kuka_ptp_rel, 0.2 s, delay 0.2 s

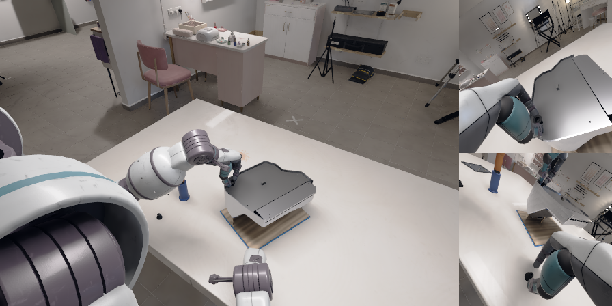R joints -15 45 -12 131 23 -56 18, 380 -250 40, 0 -1 -100, 94 34 0, 14, tips 21 34 153, 23 82 155, 9 54 93. L joints 30 12 -39 118 -1 -96 42, 585 -30 190, 4 -4 -100, -100 -1 -4, 7, tips 22 -38 153, 24 -77 155, 9 -55 81. Torso joints 559. Base. Camera 16 -441 884, 63 46 -63, 58 -81 -1

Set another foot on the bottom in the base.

R: PTP_REL {A1 -0.17, A2 -0.32, A3 -0.13, A4 -0.57, A5 -0.24, A6 1.02, A7 -0.21}
L: GRIP(0.0)
